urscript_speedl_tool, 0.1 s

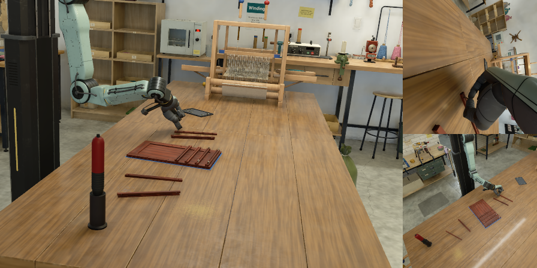R -53 546 1963, 58 81 9, -15 0 99, 0, tips 23 46 128, 25 67 130, 8 52 82, -13 50 73. Base. Camera 566, 2 28 96, 100 -7 0

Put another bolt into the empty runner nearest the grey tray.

speedl(in_tool([0.004, -0.004, 0.010, 0.00, 0.00, 0.00]), a=5)
rq_move(254)
set_thumb([0.000, 0.000, 0.000])
set_index([0.000, 0.000, 0.000])
set_middle([0.000, 0.000, 0.000])
set_ring([0.000, 0.000, 0.000])
set_base([0.000, 0.000, 0.00])
